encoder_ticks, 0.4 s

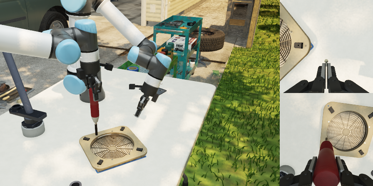R joints 47 5 102 108 89 -10, 310 55 239, 2 3 -100, 85 -53 0, 35. L joints -5 6 126 111 73 -2, 431 248 76, -30 -33 -90, -16 94 -29, 2. Camera 871 -792 732, -35 83 -44, 92 39 1
2587,2101,3207,3282,3063,1929,35,1986,2115,3476,3315,2874,2027,2

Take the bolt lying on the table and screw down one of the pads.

2587,2102,3212,3288,3062,1929,26,1869,2175,3449,3133,2712,2108,0
